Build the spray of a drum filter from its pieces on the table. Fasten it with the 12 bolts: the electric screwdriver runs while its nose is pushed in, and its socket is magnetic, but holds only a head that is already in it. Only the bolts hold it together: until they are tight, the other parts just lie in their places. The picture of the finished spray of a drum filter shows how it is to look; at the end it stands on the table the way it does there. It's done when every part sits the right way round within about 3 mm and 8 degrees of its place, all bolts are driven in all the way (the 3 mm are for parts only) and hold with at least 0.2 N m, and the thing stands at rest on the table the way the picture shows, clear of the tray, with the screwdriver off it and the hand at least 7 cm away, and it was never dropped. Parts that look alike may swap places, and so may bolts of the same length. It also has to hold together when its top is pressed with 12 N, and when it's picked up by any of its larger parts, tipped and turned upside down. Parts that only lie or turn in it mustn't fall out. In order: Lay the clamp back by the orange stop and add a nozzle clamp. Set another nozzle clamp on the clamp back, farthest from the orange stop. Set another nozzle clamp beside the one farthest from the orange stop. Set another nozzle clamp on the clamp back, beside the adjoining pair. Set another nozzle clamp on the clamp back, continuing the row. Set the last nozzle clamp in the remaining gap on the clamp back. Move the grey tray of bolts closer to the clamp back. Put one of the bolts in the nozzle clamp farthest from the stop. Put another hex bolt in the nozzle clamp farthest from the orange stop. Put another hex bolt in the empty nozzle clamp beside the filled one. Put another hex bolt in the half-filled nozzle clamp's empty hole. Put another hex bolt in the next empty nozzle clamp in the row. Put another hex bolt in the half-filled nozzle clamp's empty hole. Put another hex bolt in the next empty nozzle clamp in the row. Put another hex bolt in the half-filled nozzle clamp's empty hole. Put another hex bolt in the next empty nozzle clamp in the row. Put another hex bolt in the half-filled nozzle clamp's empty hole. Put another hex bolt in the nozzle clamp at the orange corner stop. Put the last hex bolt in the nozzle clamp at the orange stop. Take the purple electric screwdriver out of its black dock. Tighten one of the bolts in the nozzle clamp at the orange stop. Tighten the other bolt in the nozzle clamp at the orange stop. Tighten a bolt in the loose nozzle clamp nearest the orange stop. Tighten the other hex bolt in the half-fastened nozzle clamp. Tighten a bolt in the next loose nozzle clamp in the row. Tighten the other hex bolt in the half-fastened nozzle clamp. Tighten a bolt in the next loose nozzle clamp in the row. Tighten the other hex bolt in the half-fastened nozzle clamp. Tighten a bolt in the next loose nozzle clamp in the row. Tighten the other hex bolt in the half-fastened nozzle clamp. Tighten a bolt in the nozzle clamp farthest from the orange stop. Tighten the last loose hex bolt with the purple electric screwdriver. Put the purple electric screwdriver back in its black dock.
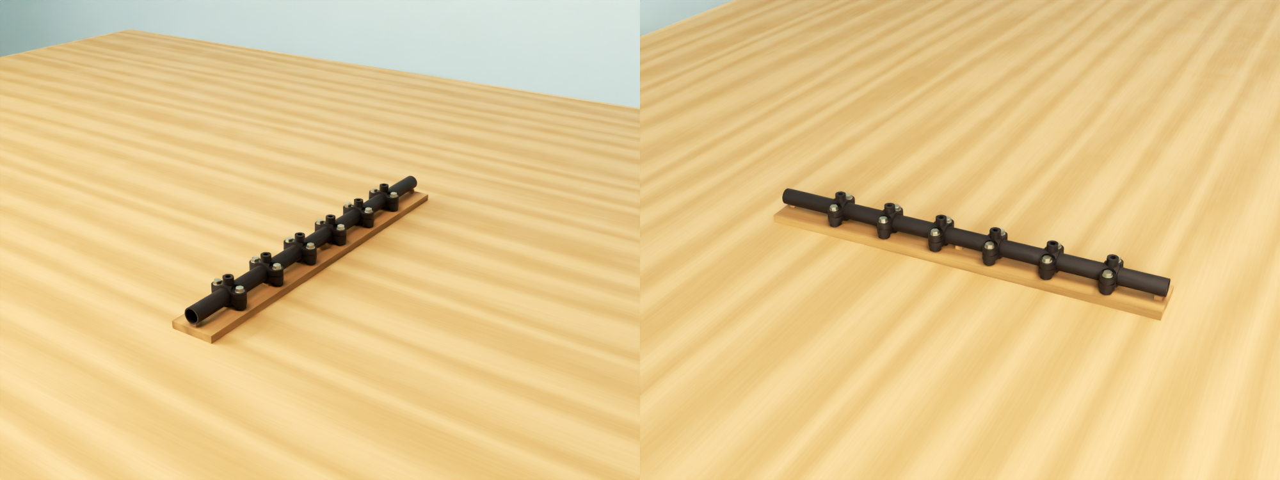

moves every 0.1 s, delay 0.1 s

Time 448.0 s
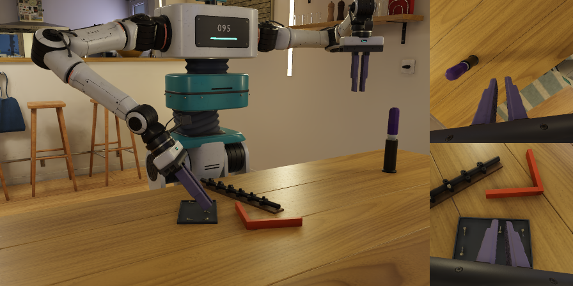C511 R497583488558581495492500400013e396487510 L621520588500600500400500500015e619475659

hold
hold
hold
hold
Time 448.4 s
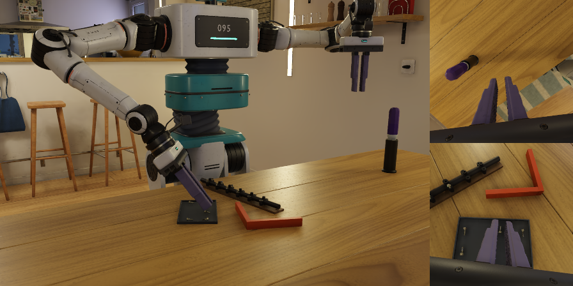C511 R497583488558581495492500400013e396487510 L621520588500600500400500500015e619475659

hold
hold
hold
R500502500
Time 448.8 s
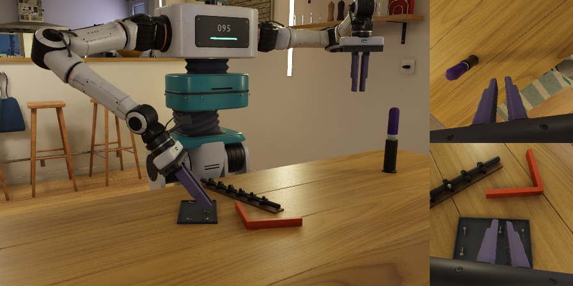C511 R497583488558581495492500400013e396487510 L621520588500600500400500500015e619475659

R500504500500500501500
R500506500
R500507500
R500505500
